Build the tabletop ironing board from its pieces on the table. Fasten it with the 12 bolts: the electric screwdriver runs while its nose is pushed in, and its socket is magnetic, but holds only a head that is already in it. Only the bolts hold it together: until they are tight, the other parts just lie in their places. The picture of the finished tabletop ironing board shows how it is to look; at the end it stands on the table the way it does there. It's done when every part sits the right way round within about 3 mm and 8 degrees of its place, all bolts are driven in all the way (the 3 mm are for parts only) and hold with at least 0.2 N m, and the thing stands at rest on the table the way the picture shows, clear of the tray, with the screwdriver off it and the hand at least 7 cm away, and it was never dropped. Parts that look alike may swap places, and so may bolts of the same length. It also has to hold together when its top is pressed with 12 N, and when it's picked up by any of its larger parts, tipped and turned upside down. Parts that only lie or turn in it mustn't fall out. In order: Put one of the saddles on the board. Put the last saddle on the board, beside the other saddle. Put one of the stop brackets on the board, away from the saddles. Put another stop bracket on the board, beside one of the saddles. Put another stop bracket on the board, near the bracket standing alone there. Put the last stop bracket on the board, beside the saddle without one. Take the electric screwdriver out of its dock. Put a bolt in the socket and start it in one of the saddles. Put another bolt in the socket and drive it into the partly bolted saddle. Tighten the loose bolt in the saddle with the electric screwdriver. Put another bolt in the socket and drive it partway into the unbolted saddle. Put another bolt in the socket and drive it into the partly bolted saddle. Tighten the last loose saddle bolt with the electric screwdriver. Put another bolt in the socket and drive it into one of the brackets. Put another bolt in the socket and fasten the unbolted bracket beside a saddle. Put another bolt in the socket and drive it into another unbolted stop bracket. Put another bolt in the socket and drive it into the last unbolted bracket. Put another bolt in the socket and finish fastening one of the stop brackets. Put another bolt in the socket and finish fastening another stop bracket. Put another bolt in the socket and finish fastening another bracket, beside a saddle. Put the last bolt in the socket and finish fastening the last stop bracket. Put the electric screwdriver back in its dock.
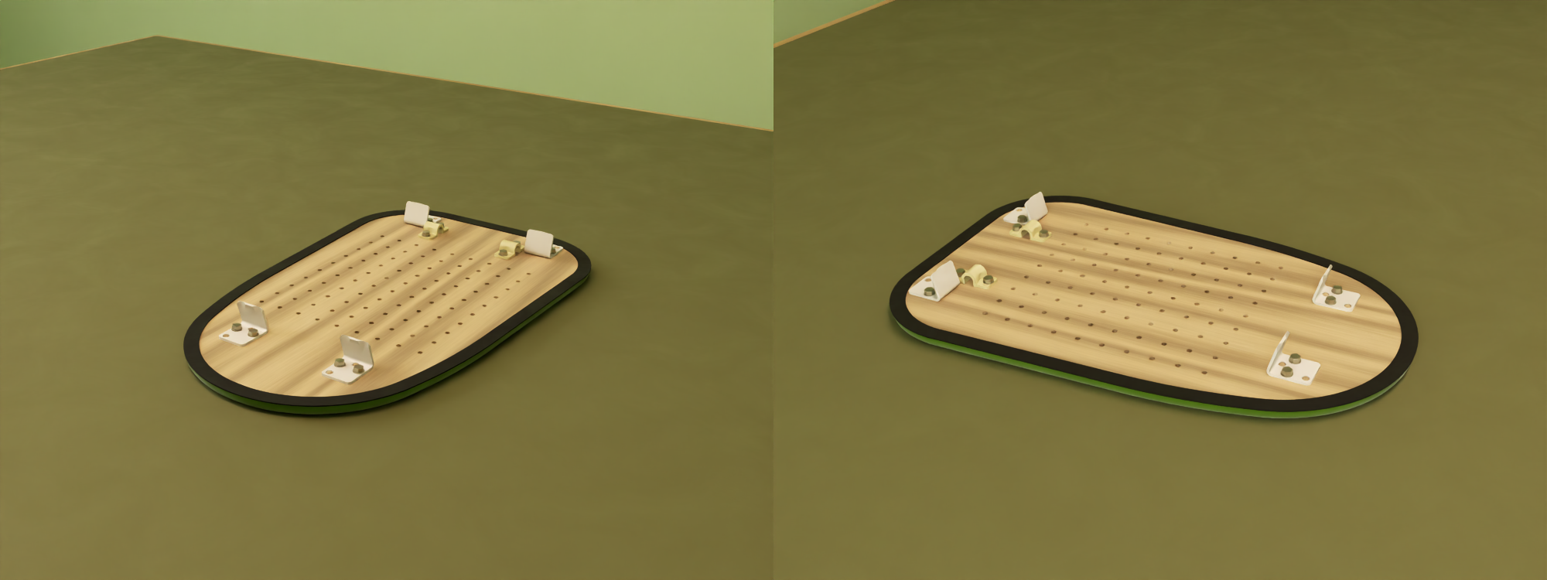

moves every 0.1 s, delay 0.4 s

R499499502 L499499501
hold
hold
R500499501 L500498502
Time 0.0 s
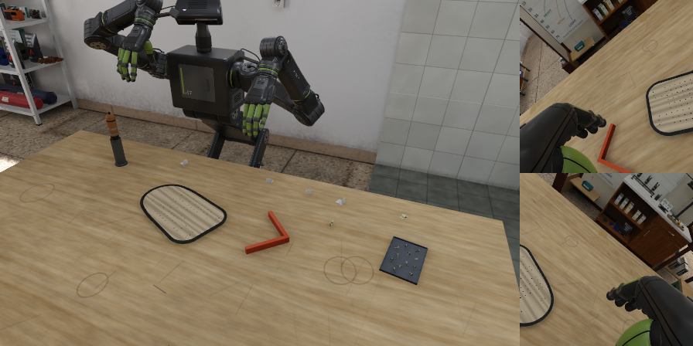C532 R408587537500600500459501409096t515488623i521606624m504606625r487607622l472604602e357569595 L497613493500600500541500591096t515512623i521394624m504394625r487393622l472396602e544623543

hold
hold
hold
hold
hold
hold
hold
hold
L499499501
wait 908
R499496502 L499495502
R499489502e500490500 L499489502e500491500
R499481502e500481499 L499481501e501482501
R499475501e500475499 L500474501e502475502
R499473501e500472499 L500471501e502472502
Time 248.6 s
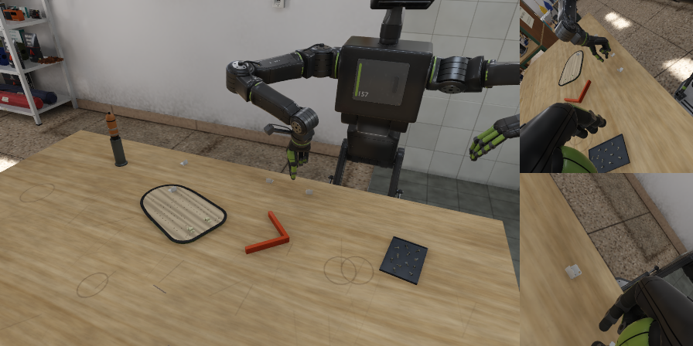C532 R533664500499597474502526597004t515533624i515561625m506544574r490540565l479539560e488595538 L647613437500600500592500460096t515512623i521394624m504394625r487393622l472396602e716574480

Rt499493502m500499503l500500502
hold
R500499501m500500501r500500502l500500501
hold
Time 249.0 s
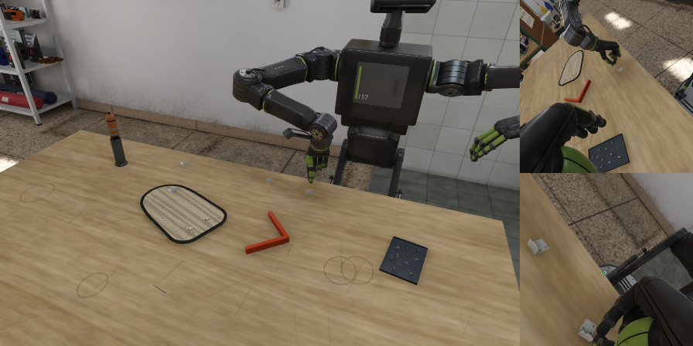C532 R543669500497597474508526596000t516540622i517553623m506544571r490540563l479540556e491598533 L648612437500600500592500460096t515512623i521394624m504394625r487393622l472396602e715574480

hold
hold
hold
hold
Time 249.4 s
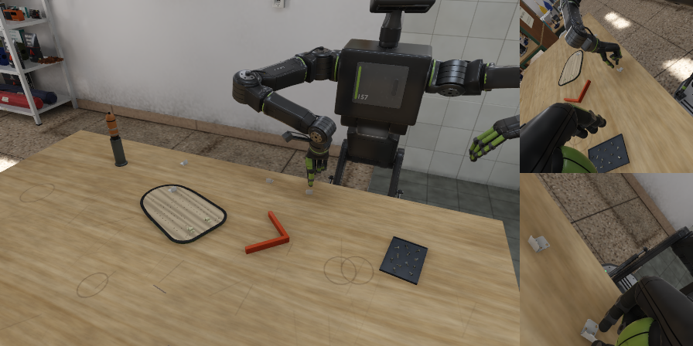C532 R543670500498596474508526596003t515534624i516560625m506543574r490540566l479539559e491598533 L648612437500600500592500460096t515512623i521394624m504394625r487393622l472396602e716574480

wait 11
R500502502
R500508503
R500512503500501500500
R499512501
R499511500
R500509500
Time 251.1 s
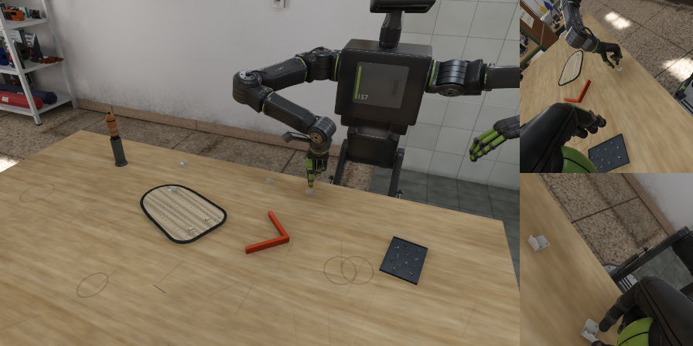C532 R543671500498597474508526596003t515534624i516560625m506544574r490540566l479539559e491599533 L648612437500600500592500460096t515512623i521394624m504394625r487393622l472396602e715574480

R500506500
hold
hold
Rt500504500i500497500
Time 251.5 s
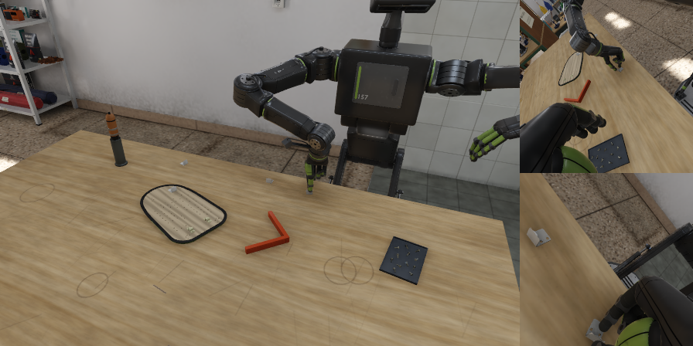C532 R543677500497597474509526596003t515534624i516560625m506544574r490540566l479539559e491602532 L648612437500600500592500460096t515512623i521394624m504394625r487393622l472396602e715574480

Rt500505500i500496500
Rt500505500i501495500
Rt500505500i501495500
Rt500505500i501495500
Ri500495500
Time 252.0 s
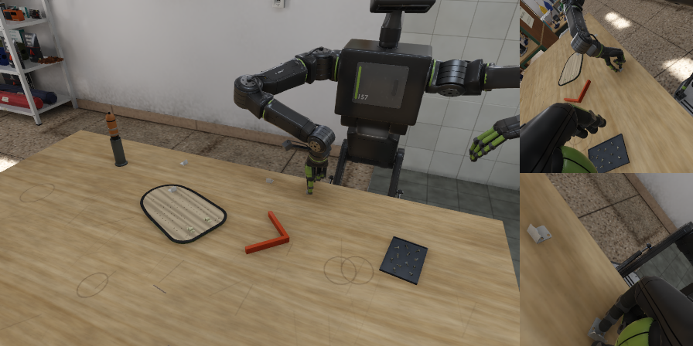C532 R543677500497597474509526596001t515535624i516559625m506544574r490540566l479539559e492602532 L648612437500600500592500460096t515512623i521394624m504394625r487393622l472396602e715574480

Rt500504499i500496499r500500499
Rt501505497i501495497m500500497r500500497l500500498
hold
Rt501508498i501493498m500500497r500500497l500500497
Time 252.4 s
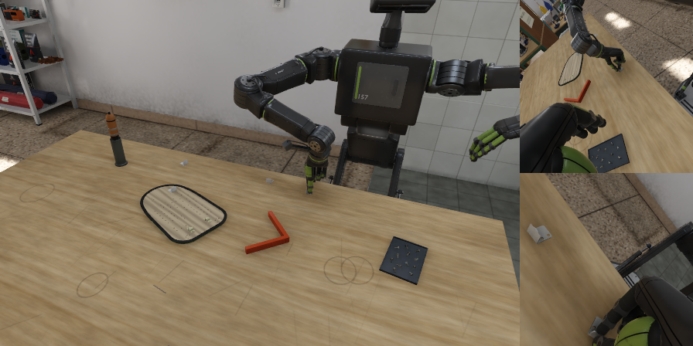C532 R543677500497597474509526596000t515540625i517554626m506544574r490540566l479539559e492602532 L648612437500600500592500460096t515512623i521394624m504394625r487393622l472396602e715574480

Rm500500497r500500497
Rm500500497l500500498
Rm500500497r500501497l500501498
Rm500500497
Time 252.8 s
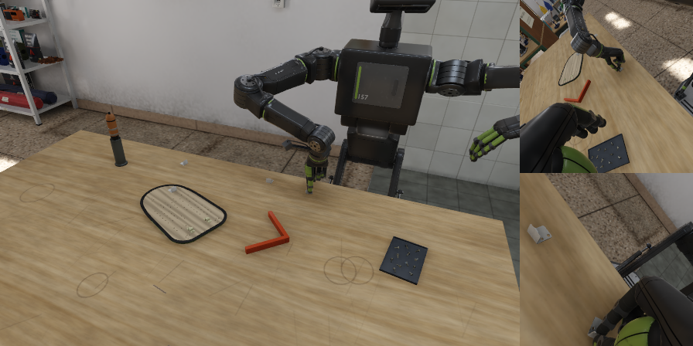C532 R543677500497597474509526596000t515541624i517553625m506544571r490540564l479539557e492602532 L648612437500600500592500460096t515512623i521394624m504394625r487393622l472396602e715574480

hold
Rr500501499l500501499
hold
hold
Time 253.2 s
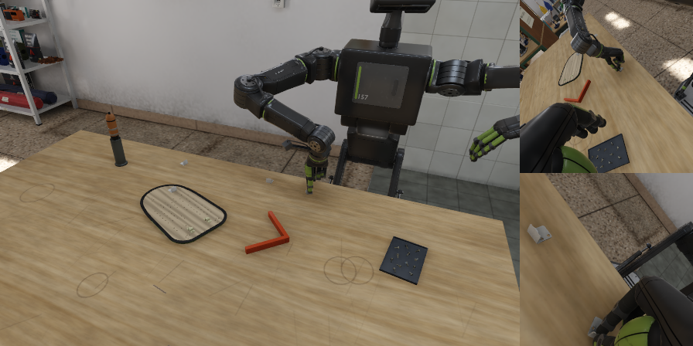C532 R543677500497597474509526596000t515541625i516553626m506544568r490541560l479540555e492602532 L648612437500600500592500460096t515512623i521394624m504394625r487393622l472396602e715574480

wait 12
R499498501
R499492502
R499483501
R497472500499502500500
R491469495499508500500
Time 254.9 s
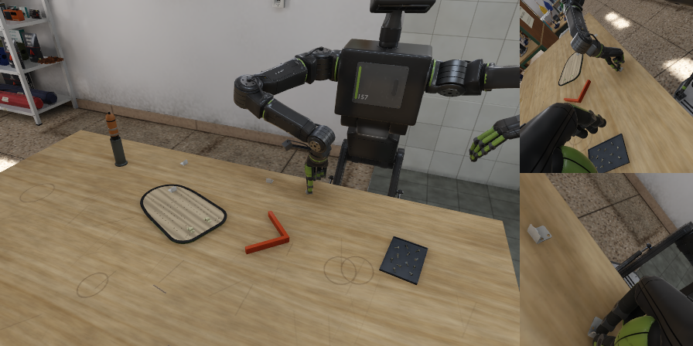C532 R543677500497597474509526596000t515541625i516553626m506544566r490542559l478541553e492602532 L648612437500600500592500460096t515512623i521394624m504394625r487393622l472396602e715574480

R479479487499520501500
R468491479500531501500e492492513
R461497476500537501500 Le499499500
R458499475499539502500e492498513
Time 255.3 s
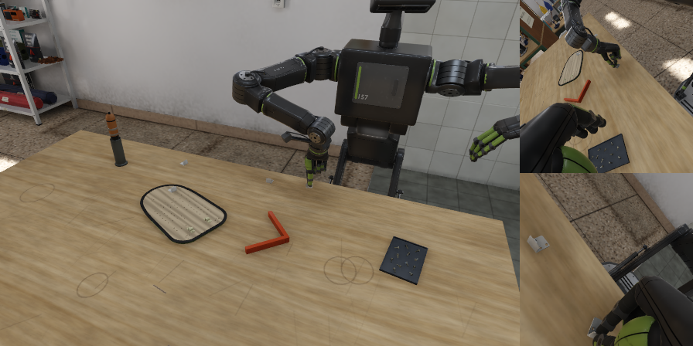C532 R542667499496596473513527595000t515541625i516553626m506544566r490542559l478541553e490597535 L648612437500600500592500460096t515512623i521394624m504394625r487393622l472396602e715574480

R458501476499539502500
R458497475498539501500
R458500477499539501500
R456501478499539501500
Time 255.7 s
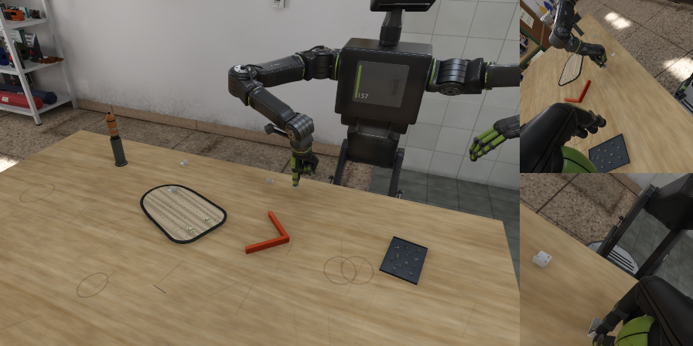C532 R525666490482596480558527576000t515541625i516553626m506544566r490542559l478541553e486596540 L647613437500600501592500460096t515512623i521394624m504394625r487393622l472396602e715574481

R455500478499539500500
R453500478499539500500
R452499479499539500500t500507498
R452498480498539500500
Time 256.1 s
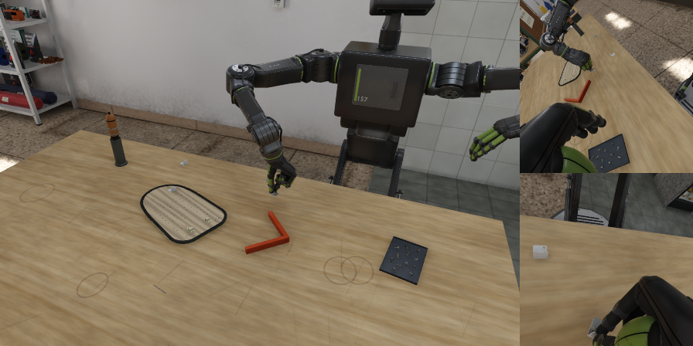C532 R506665480472596493591529531000t515541625i516553626m506544566r490542559l478541553e485597543 L648612437500600500592500460096t515512623i521394624m504394625r487393622l472396602e715574481

R452497481498539500500
R454499483498537500500t501507498e507501488
R457505485499534500500
R466511488498528500500
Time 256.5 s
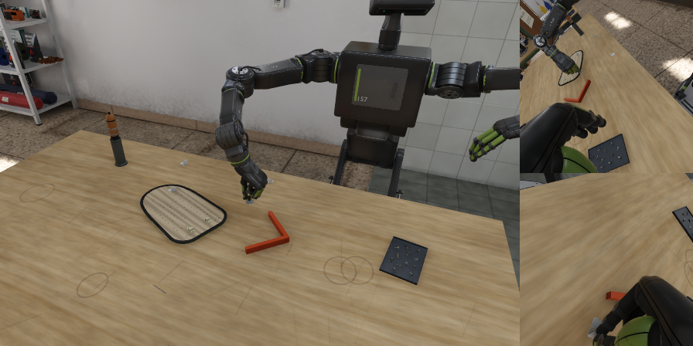C532 R485665472473596509593528475000t514541625i516553626m506544566r490542559l478541553e486598542 L647612437500600500592500460096t515512623i521394624m504394625r487393622l472396602e715574481

R482518494499515501500
R496516499499504501500
R502509501
hold
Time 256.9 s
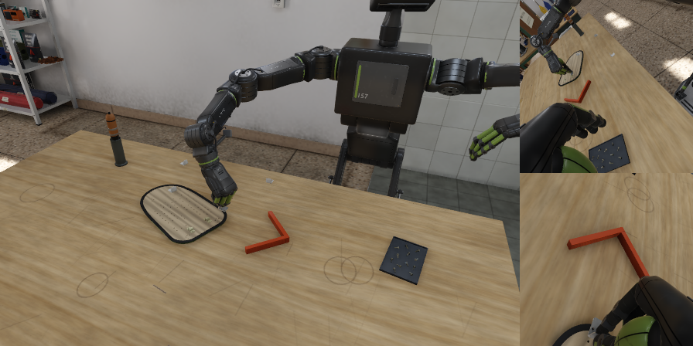C532 R467667466482596520569526432000t514541625i516553626m506544566r490542559l478541553e489600536 L647613437500600500592500460096t515512623i521394624m504394625r487393622l472396602e716573481

hold
hold
hold
hold
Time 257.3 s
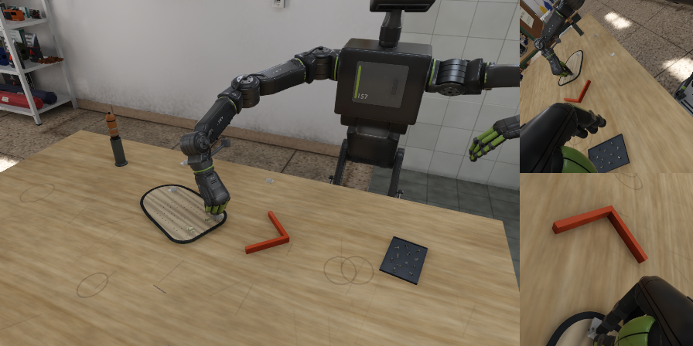C532 R466672466482596520566526429000t514541625i516553626m506544566r490542559l478541553e490603535 L647612438500600500592500460096t515512623i521394624m504394625r487393622l472396602e716573481

R500499501
hold
hold
Rt502507498
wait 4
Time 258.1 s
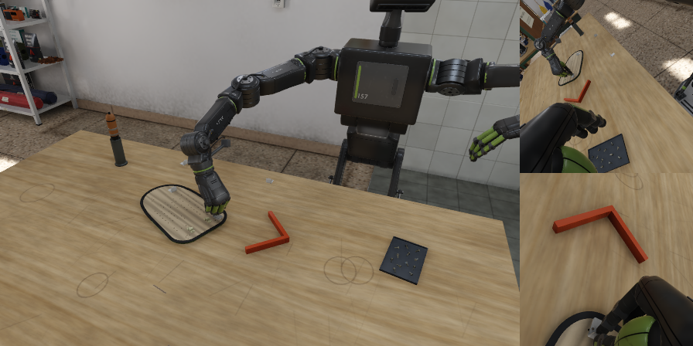C532 R466672465482596519566527430000t515541625i516553626m506544566r490542559l478541553e490603535 L647612437500600500592500460096t515512623i521394624m504394625r487393622l472396602e716573481

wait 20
Rt501507498
hold
hold
hold
hold
hold
hold
hold
hold
hold
hold
hold
hold
R500499501500501500500
R499502503497507498500
R498505504495512497500
R498506504496509498500
R499505502
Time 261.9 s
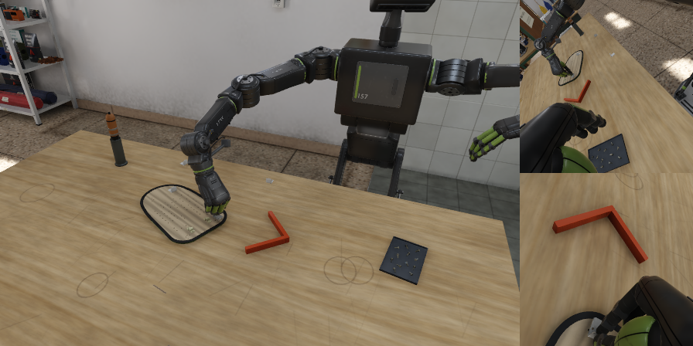C532 R466672465482596519566527430000t515541625i516553626m506544566r490542559l478541553e490603535 L647612437500600500592500460096t515512623i521394624m504394625r487393622l472396602e716573481

R500504501
R501503500
R501501500
hold
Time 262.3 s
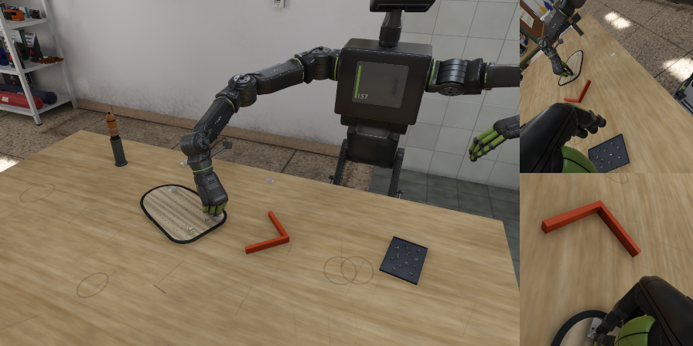C532 R466674466487598517558521421000t515541625i516553626m506544566r490542559l478541553e487604540 L647612438500600500592500460096t515512623i521394624m504394625r487393622l472396602e716573481

Rt501508497
hold
R500500502
hold
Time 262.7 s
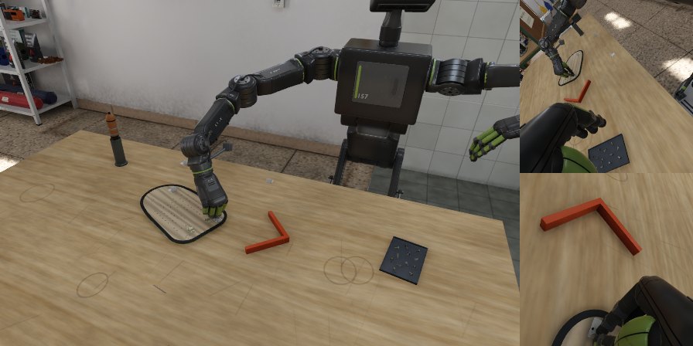C532 R465675466487598516557521421000t515541625i516553626m506544566r490542559l478541553e488604540 L647612438500600500592500460096t515512623i521394624m504394625r487393622l472396602e716573481

hold
R500500501
hold
hold
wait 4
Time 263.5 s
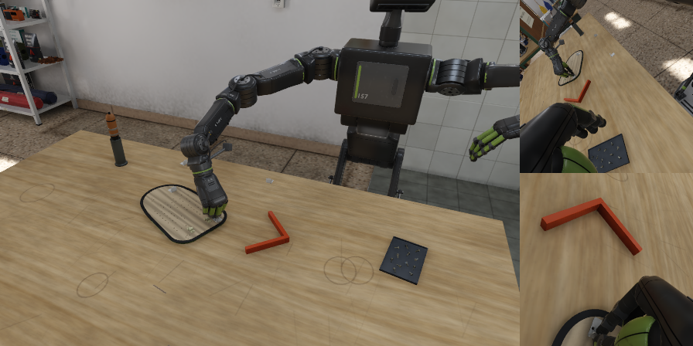C532 R465675466487598517558521421000t515541625i516553626m506544566r490542559l478541553e488604540 L647612437500600500592500460096t515512623i521394624m504394625r487393622l472396602e716573481

hold
hold
hold
hold
hold
hold
hold
hold
hold
hold
hold
hold
hold
hold
hold
hold
Rt501507498
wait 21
Rt502508498
hold
Rt502507498i501494498
Rt501503499i501497499
Rt500499500i500501500
Rt500497500i500502500
Rt500496500i499504500
Rt500496500i499504500
R500499501m500500501r500500501l500500501
Rt500499500m500501503r500500502l500498503
Rm500501504r500500503
Rm500501504l500500503
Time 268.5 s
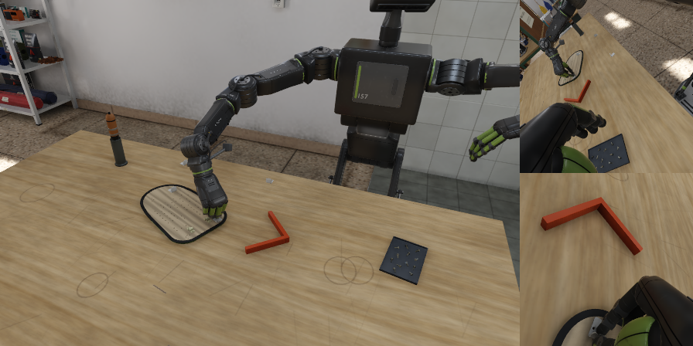C532 R465676466487598517558521421000t515537625i516556626m506544566r490542559l478541553e488605540 L647612437500600500592500460096t515512623i521394624m504394625r487393622l472396602e716573481

R501498501m500500502r500500502l500500502
R501497501m500500502r500500502l501499502
R501497501i500499500m500500502r500500502l501499502
R501497501
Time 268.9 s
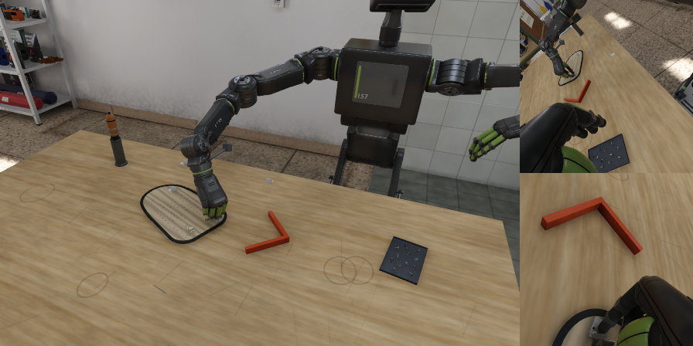C532 R465676466487598517558521421001t515536625i516558626m506545569r490542562l478539556e488605540 L647612437500600500592500460096t515512623i521394624m504394625r487393622l472396602e716573481

Rr500499501
Rm500499501r500499501
hold
Rm500499501r500499501
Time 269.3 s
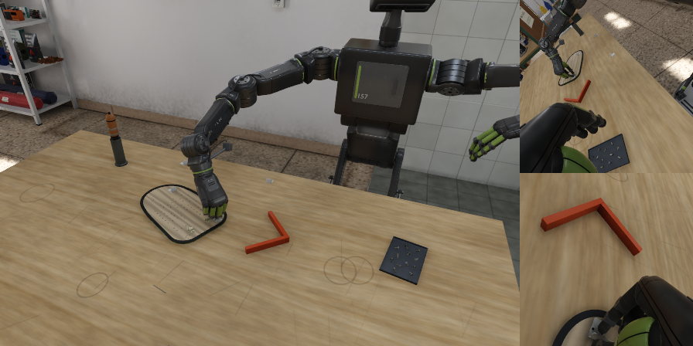C532 R466675466487598517558521421000t515536625i516558626m506545572r490542564l479539559e488604540 L647612437500600500592500460096t515512623i521394624m504394625r487393622l472396602e716573481

hold
Rm500500501
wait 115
R500497500
R501494499t500499500i500502500
R502492499
R503491499t500497500i499503500
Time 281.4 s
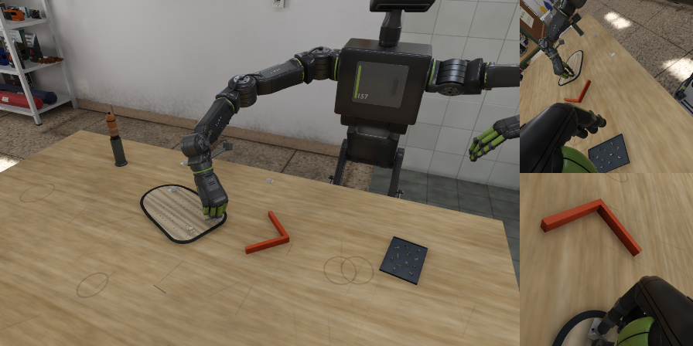C532 R466675466487598517558521421000t515536625i516557626m506544574r490540566l479539559e488604540 L647612437500600500592500460096t515512623i521394624m504394625r487393622l472396602e716573481

R502486500i499503500
R501480500
R500479500
R501483501
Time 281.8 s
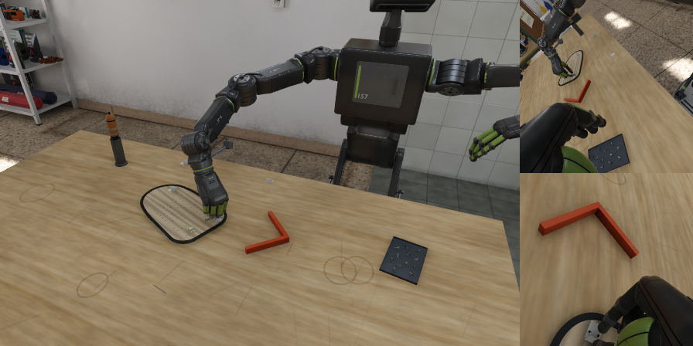C532 R466672465487598517558521421002t515534625i516559626m506544575r490540566l479539559e487603540 L647612437500600500592500460096t515512623i521394624m504394625r487393622l472396602e716573481

R501490501
R500496501
hold
hold
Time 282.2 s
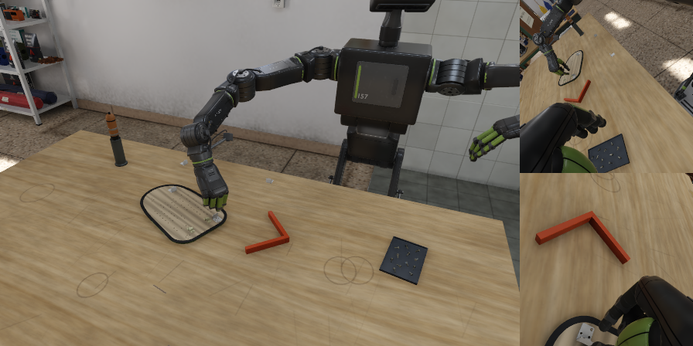C532 R466665465487598516558521421005t514533625i515561626m506544575r490540566l479539559e486599541 L647612437500600500592500460096t515512623i521394624m504394625r487393622l472396602e716573481

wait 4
B500495500
B499485500
B498473500
B497461500
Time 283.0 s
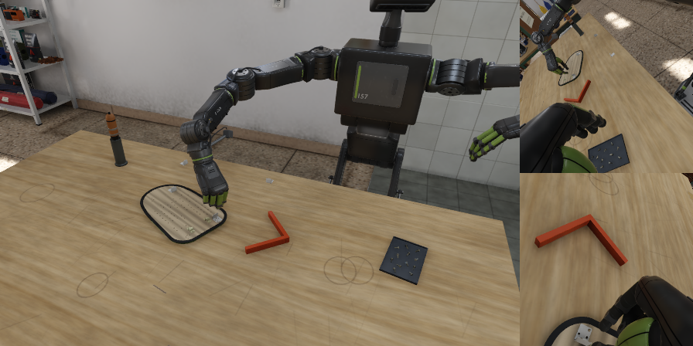C532 R466664465487598517558521421005t514533625i515561626m506544575r490540566l479539559e486599541 L647612437500600500592500460096t515512623i521394624m504394625r487393622l472396602e716573481

B496452500
B496445500
B496440500
B495438500
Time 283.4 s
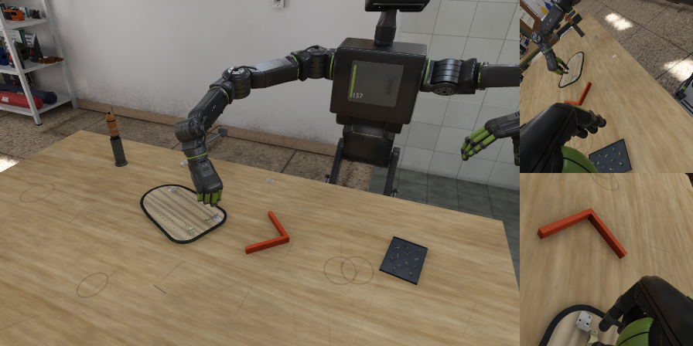C532 R458664470486598517558522421005t514533625i515561626m506544575r490540566l479539559e477599546 L639613442500600501592501460096t515512623i521394624m504394625r487393622l472396602e706573486

B495440500
B496444500
B496451500
B496459500
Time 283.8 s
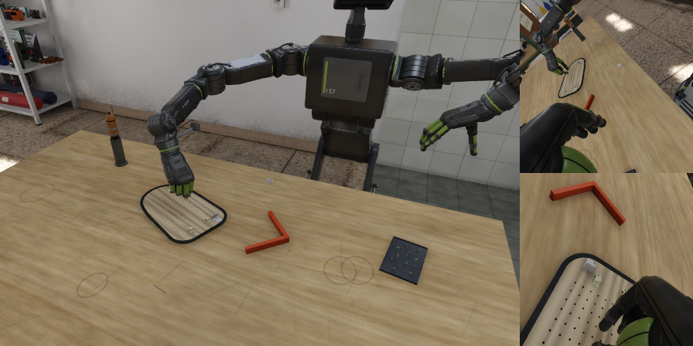C532 R435664482487598517558521421005t514533625i515561626m506544575r490540566l479539559e455599558 L616612454500600500592500460096t515512623i521394624m504394625r487393622l472396602e684573497

B498470500
B499482500
B501492500
B506489500
